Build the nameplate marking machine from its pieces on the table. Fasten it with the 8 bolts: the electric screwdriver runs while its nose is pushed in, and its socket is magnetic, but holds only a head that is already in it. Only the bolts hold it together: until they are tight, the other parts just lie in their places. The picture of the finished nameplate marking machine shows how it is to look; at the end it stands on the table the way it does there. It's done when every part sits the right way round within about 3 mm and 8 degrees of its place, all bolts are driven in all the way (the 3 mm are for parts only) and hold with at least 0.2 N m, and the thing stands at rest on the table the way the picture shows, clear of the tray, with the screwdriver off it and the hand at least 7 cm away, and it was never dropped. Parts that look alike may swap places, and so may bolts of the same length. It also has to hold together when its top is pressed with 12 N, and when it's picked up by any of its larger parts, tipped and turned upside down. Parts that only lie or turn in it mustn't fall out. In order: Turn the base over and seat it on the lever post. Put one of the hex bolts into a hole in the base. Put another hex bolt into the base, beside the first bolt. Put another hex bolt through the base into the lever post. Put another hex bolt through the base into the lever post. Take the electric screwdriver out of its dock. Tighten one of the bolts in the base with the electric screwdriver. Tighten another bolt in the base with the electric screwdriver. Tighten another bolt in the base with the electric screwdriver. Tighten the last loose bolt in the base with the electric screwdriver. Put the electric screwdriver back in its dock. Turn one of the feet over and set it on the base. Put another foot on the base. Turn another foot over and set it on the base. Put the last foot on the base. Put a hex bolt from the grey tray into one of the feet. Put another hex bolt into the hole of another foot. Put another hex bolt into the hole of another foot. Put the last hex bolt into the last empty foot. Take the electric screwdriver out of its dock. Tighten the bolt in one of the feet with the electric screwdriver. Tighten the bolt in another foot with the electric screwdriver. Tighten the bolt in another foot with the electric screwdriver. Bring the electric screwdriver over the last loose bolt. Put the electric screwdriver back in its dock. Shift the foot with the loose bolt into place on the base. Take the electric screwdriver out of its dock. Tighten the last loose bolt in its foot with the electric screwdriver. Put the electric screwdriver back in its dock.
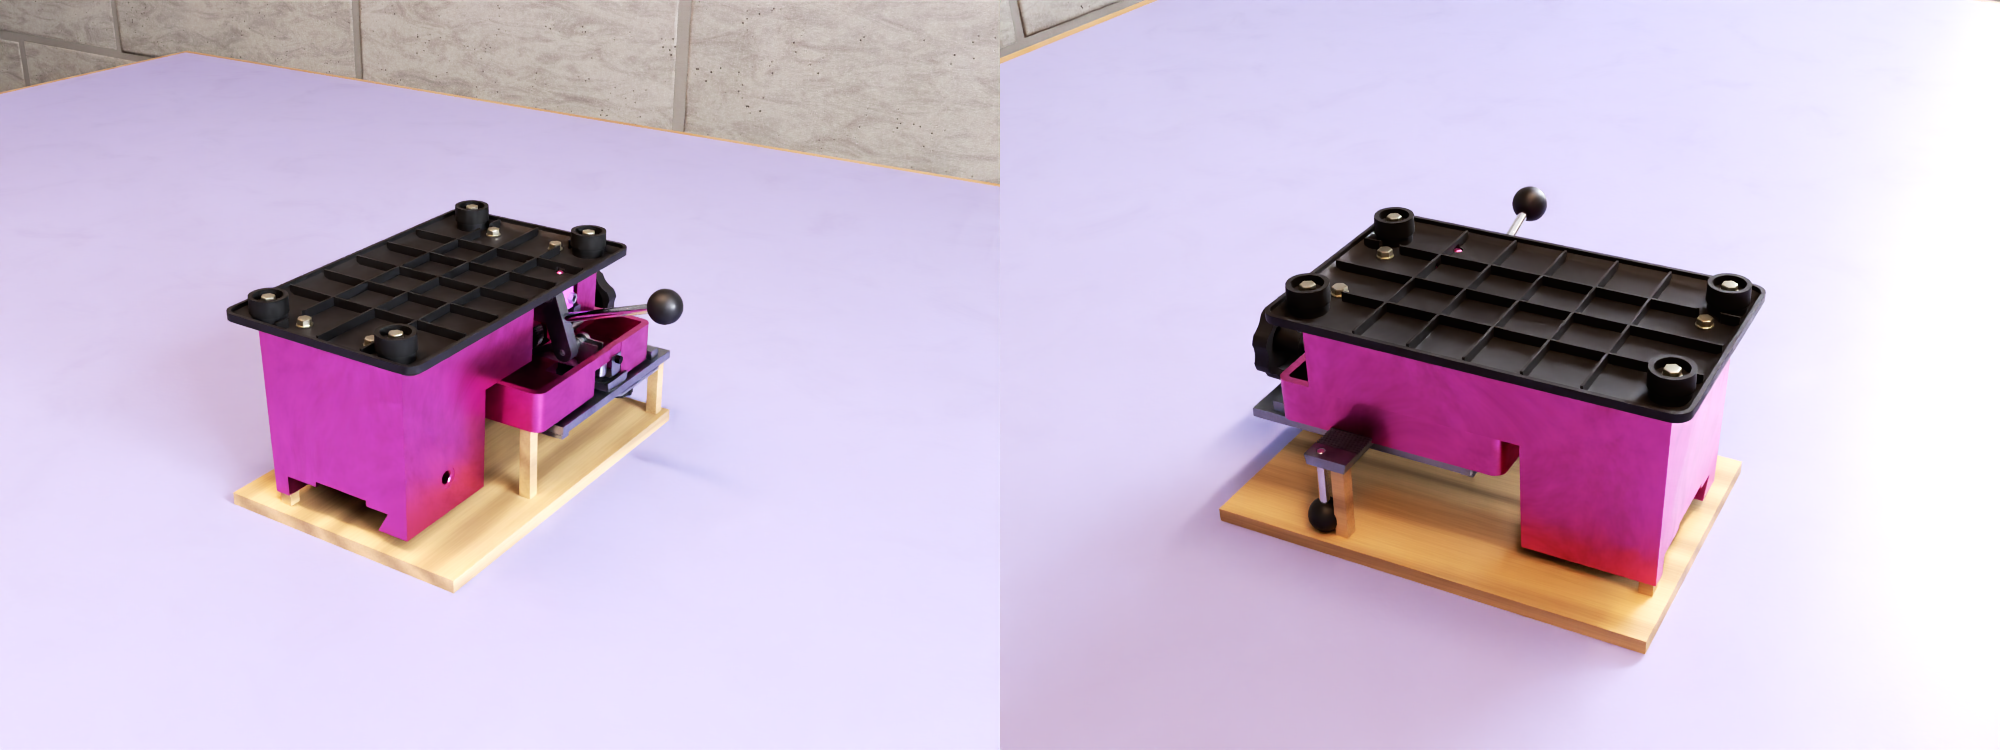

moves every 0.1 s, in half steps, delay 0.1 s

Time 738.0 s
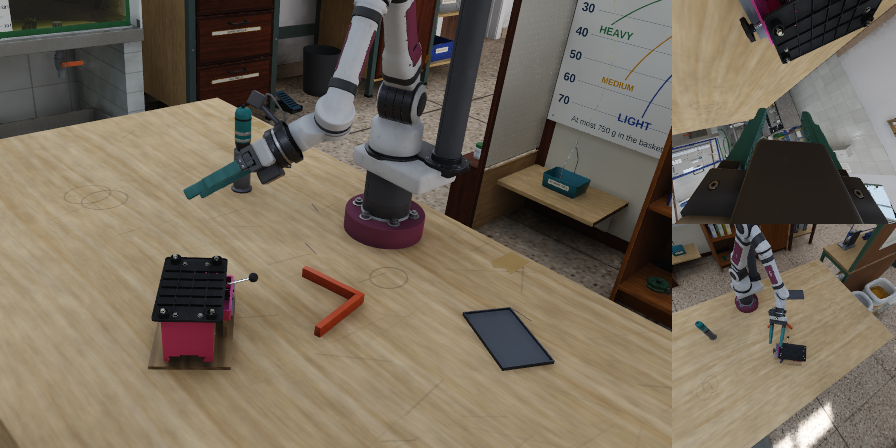C529 R452623491418558494478458412059

R505484606476532468500
R503486600478530470500
R503488590480528474500
R503488580484524478500
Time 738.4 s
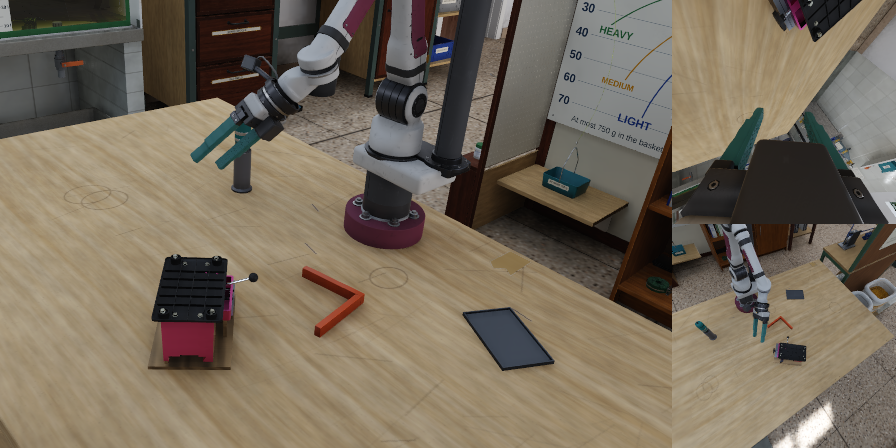C529 R453619513433574497450452428060

R505490572486522480500
R505492568486520480500
R503492564486518482500
R501492562488518482500
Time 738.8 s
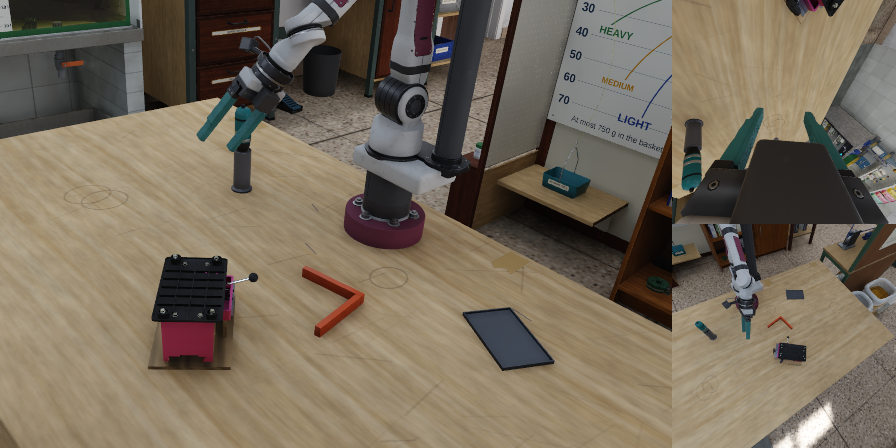C529 R454617528444583497433453443060

R501492562488520482500
R503494566488520482500
R503494574486520480500
R503494582482522476500
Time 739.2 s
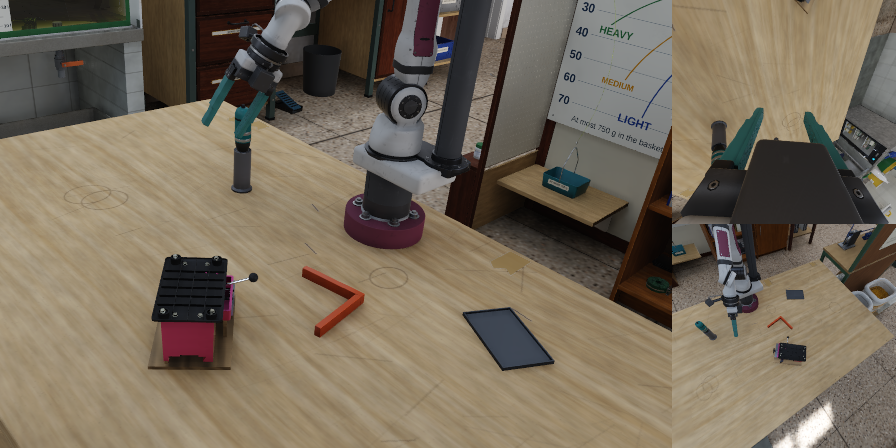C529 R455616541455589494421457457060

R505496590480526472500
R505496602478530470500
R505498608478532470500
R503500610478532468500
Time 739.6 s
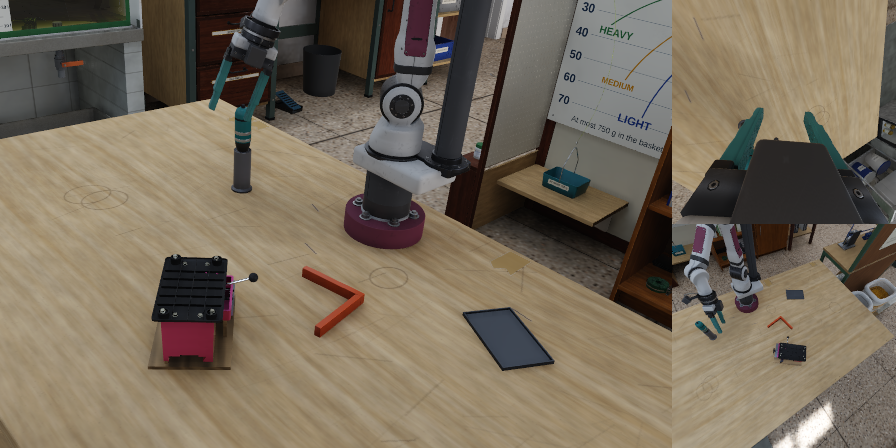C529 R456615560471595486408468478060

R505504604478530468500
R507510598480528470500
R507514582484524476500
R505516566488518482500
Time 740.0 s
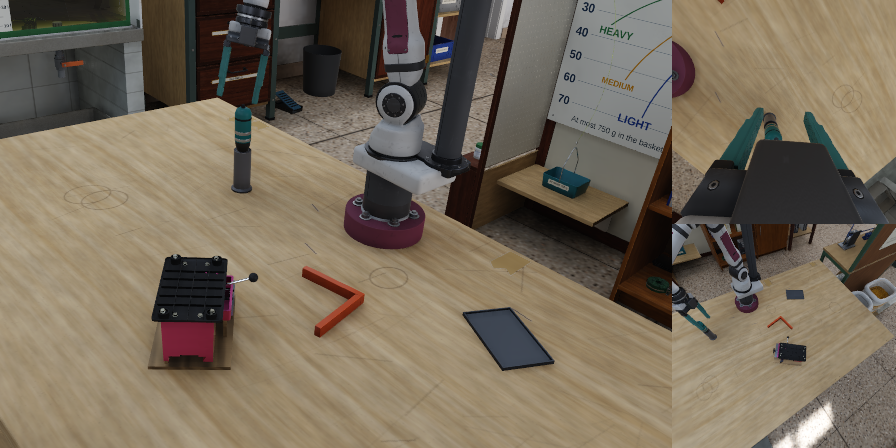C529 R458615581488596473401488503060

R504516546492512488500
R502518530494508492500
R502516516498504494500
R500514508
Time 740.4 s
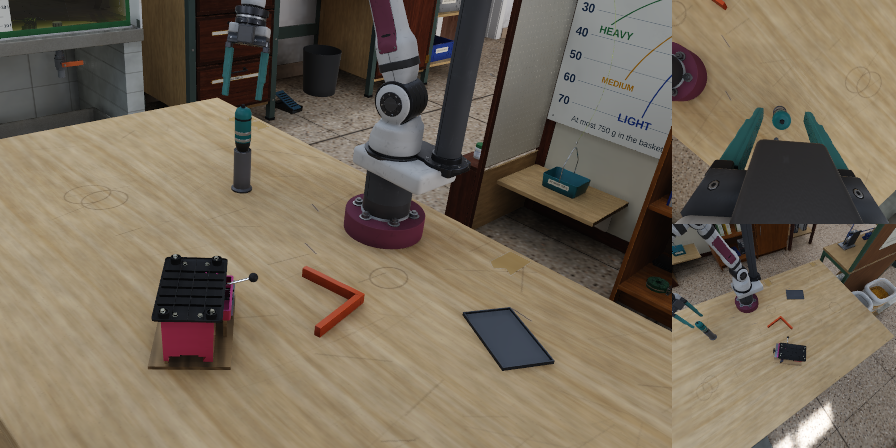C529 R459618591494594466401499513060

hold
hold
hold
hold
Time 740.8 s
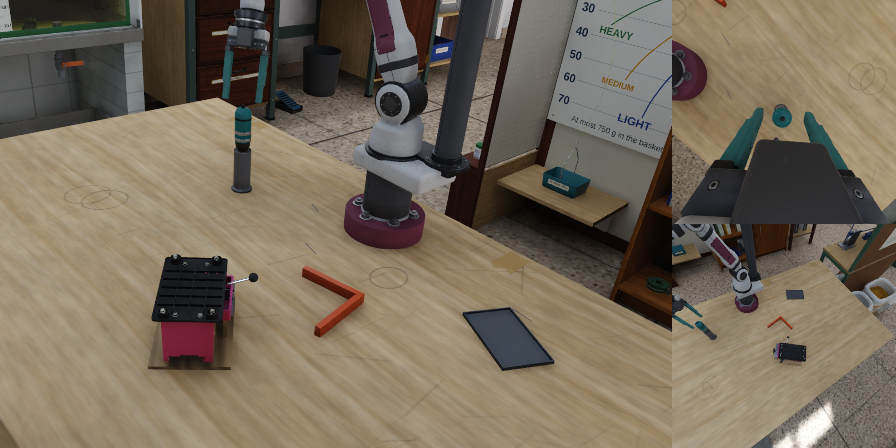C529 R459620592495594467401500513060

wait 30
R500504500
R502514498
R502528498
R500548498
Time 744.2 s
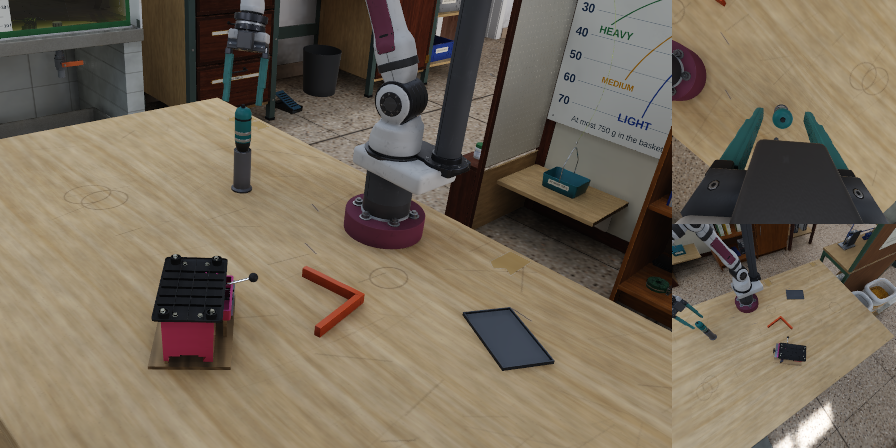C529 R459622592495594466401500513060

R498562498
R500566498
R500560500
R500548502
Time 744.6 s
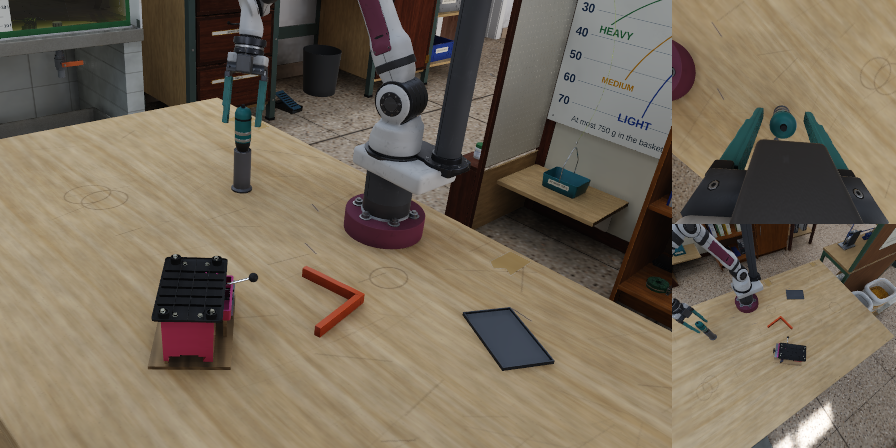C529 R459635591496594466401500513060

R500536502
R500524502
R500514502
R500508500
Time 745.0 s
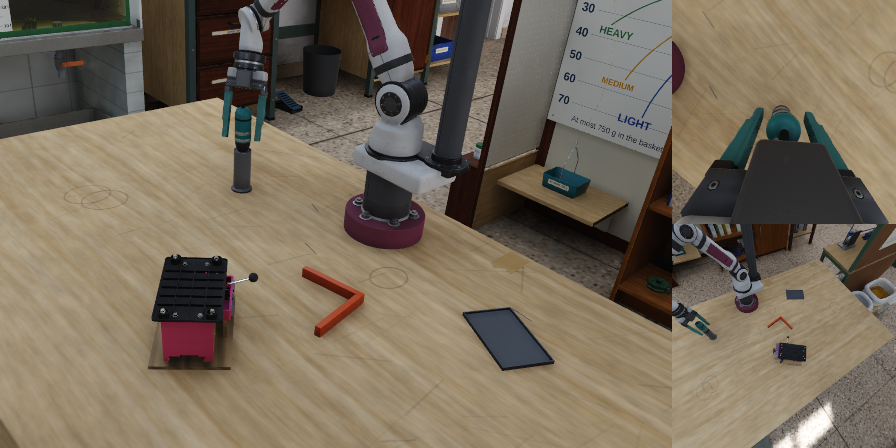C529 R459642592495594466401500513060

R500502500
hold
R500500500500500500460
R500500500500500500460
R500500500500500500460
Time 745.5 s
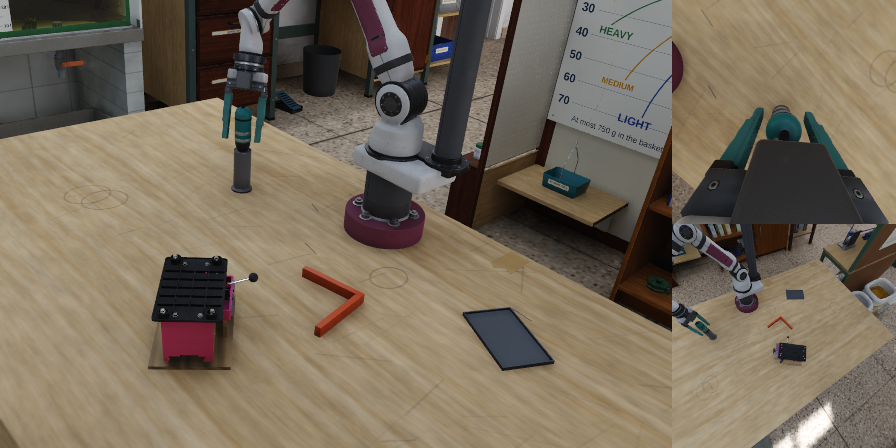C529 R459643592495594466401500513060

R500500500500500500460
R498500500500500500490
R498500502500500502490
R498500502500500502490
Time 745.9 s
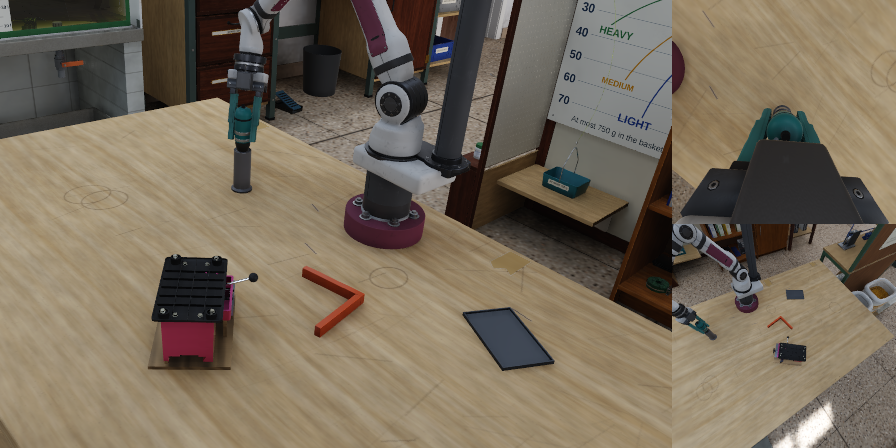C529 R459643592496594466401501513037

hold
hold
hold
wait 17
R498494500
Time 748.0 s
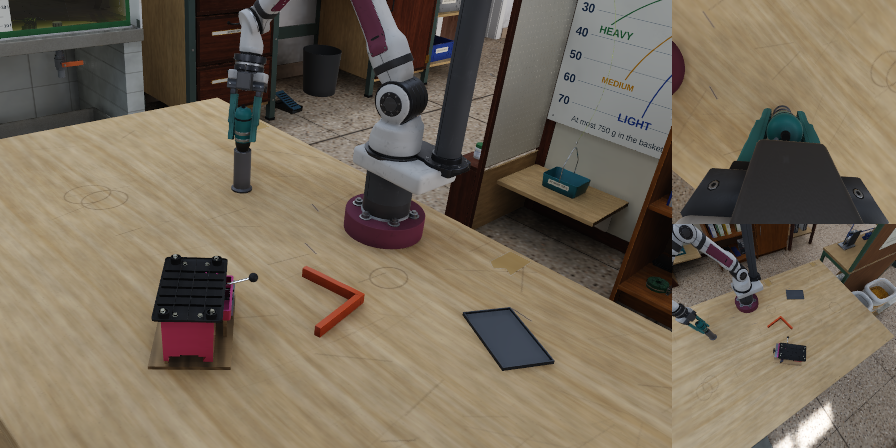C529 R459643592496594466401500514037

R498484502
R498464502
R500438502
R500416500
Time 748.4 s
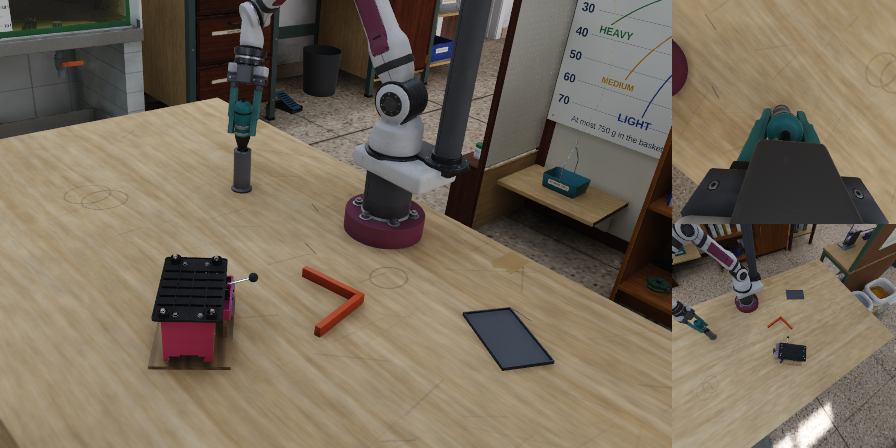C529 R459638592495594466401500514036

R502404502
R502400494
R500406472498502498500
R501420446
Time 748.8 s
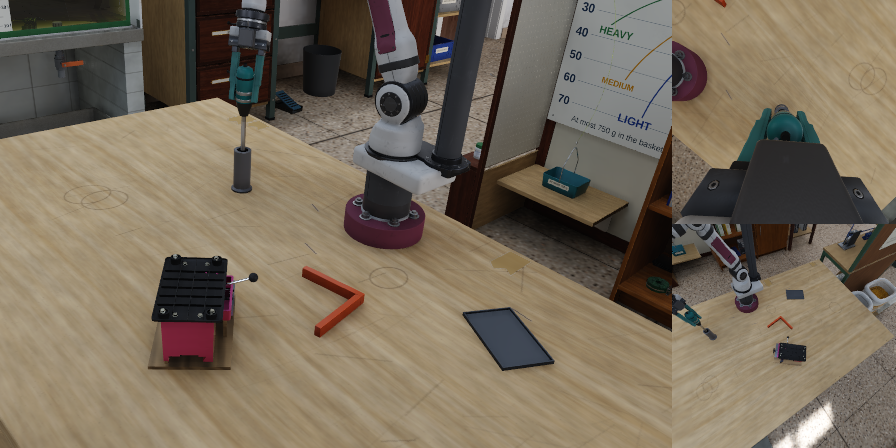C529 R459618591495594467401499514036

R503442420498504500500
R505462402498506500500
R503474394498506500500
R501478392498504500500
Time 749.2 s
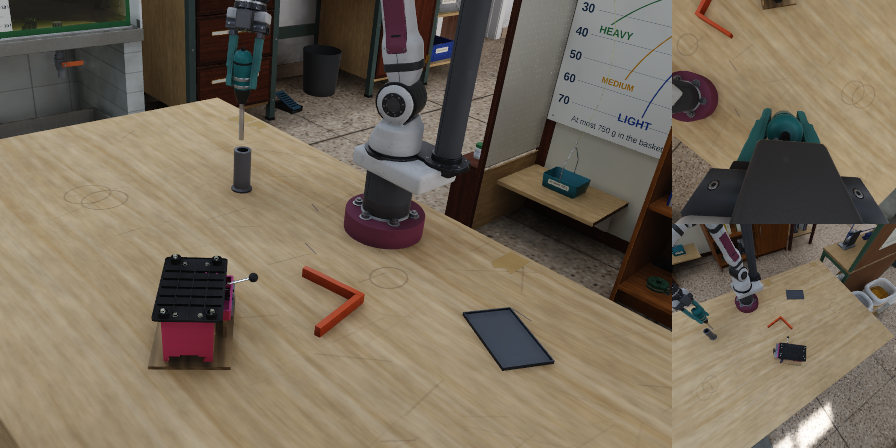C529 R460607574494594467402500517037

R501480392498504500500
R503484392496506500500
R501488390496506500500
R501490388498506500500
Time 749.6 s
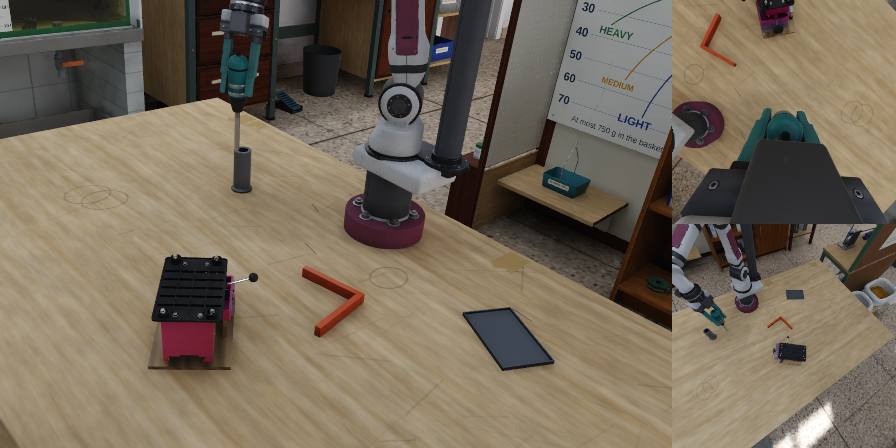C529 R460604551493594468402500521037

R501492388498506502500
R501494386496506502500
R501496386
R503498388496504500500
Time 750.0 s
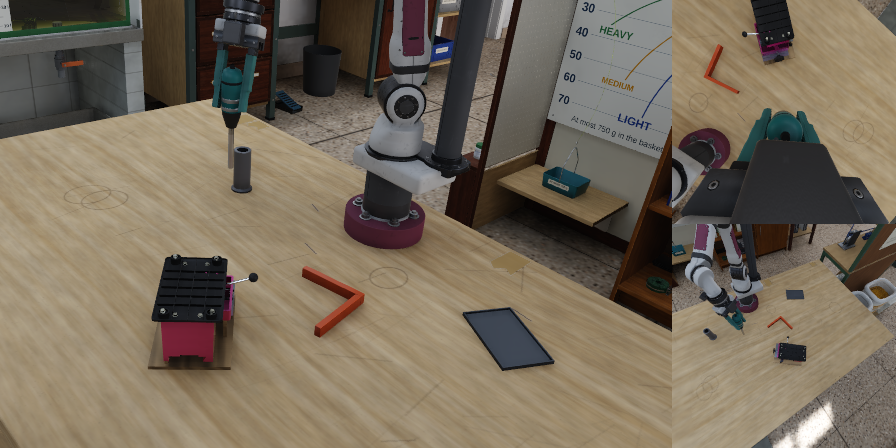C529 R460603528491594468403499525037

R503500388496506500500
R503502388496506500500
R503506386496506500500
R501510386496506500500
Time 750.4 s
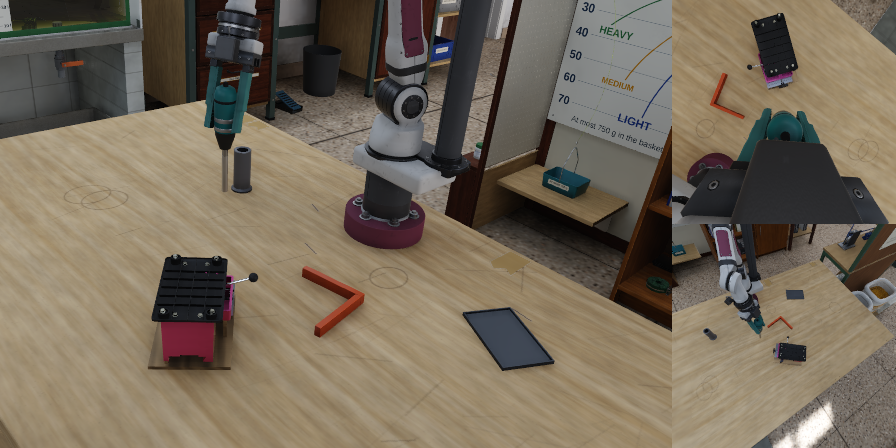C529 R460603504490594469404499529037

R501516394498504500500
R501522404498504500500
R503524418496504500500
R503524438
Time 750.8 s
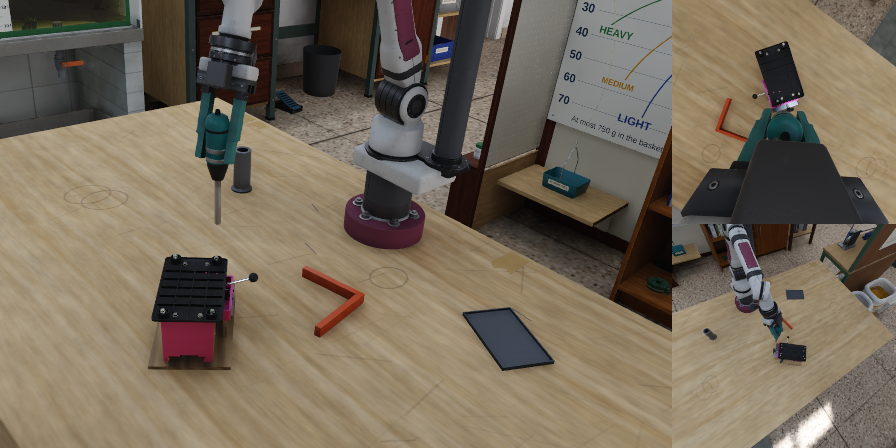C529 R460608483489594469405500532037

R502520460498502500500
R500516476
R500512488
R500508494
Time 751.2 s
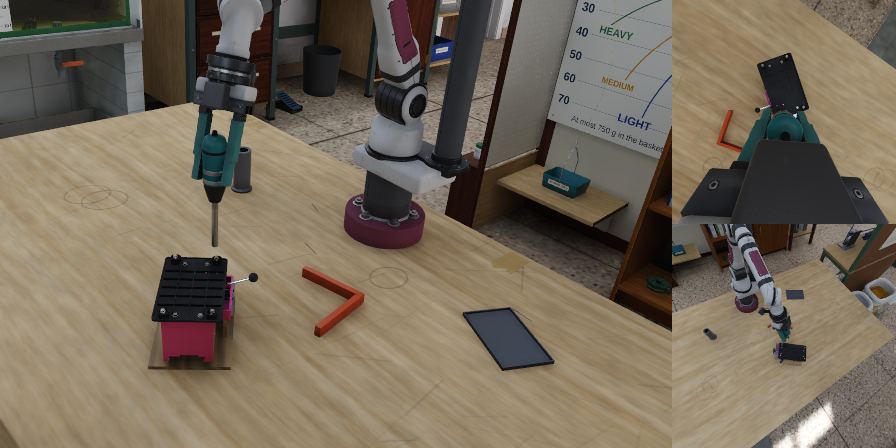C529 R460612475489594468406500533037

R500504498
hold
hold
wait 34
R500502502
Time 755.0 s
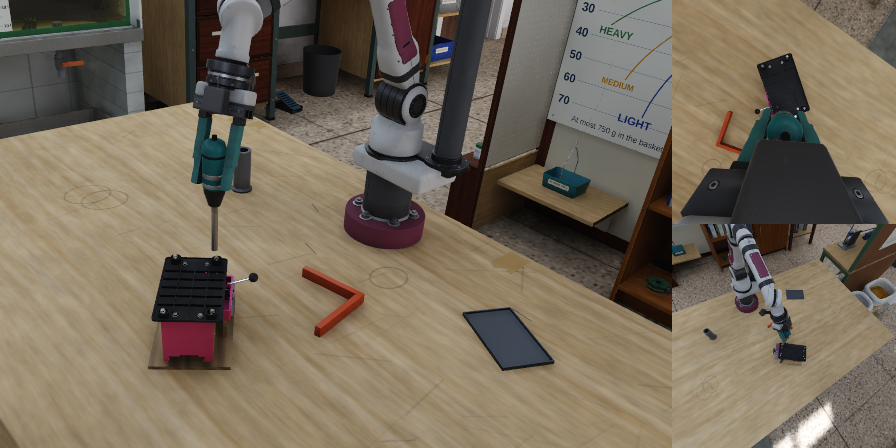C529 R460613475489594468406500533037

R502506504498500502500
R502508506
R502508506
R502506504
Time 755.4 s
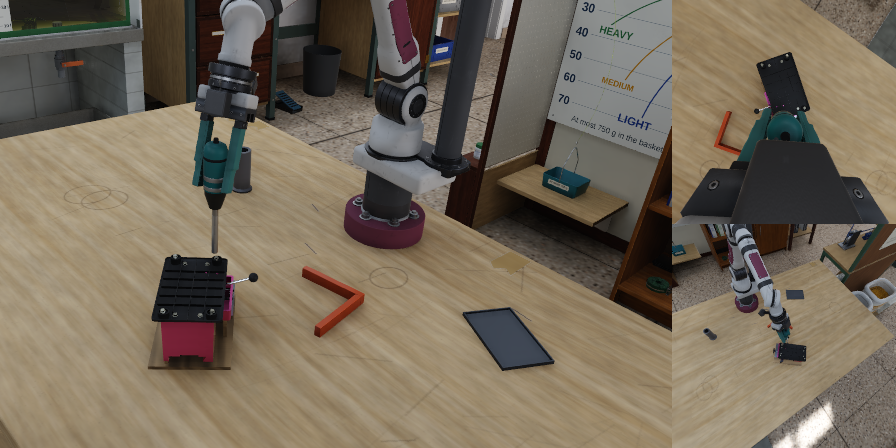C529 R461615476488594467406500533037

R502506504
R502504504
R500502504
R500500502
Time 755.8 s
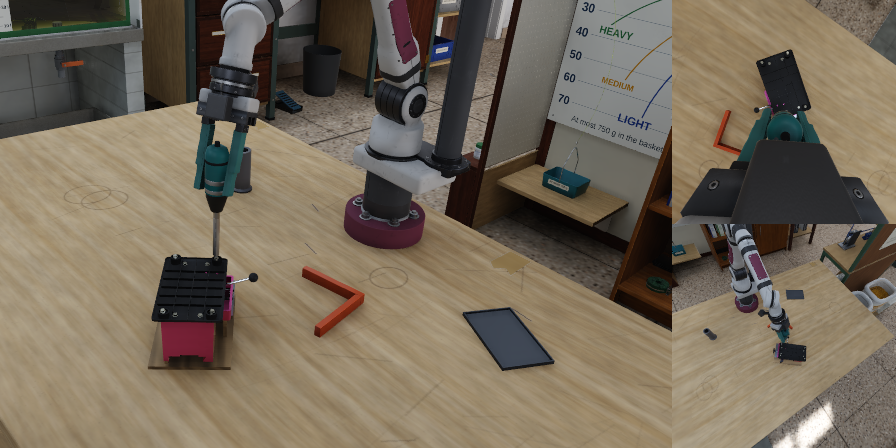C529 R461616477488594467406500533037

R500500502
hold
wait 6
R500500500
hold
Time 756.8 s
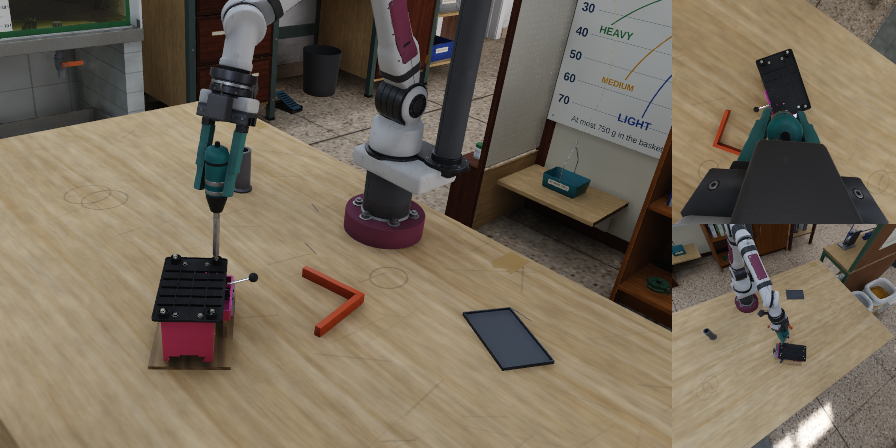C529 R461616477488594467406500533037

R500502500
R500502500
hold
R500502500
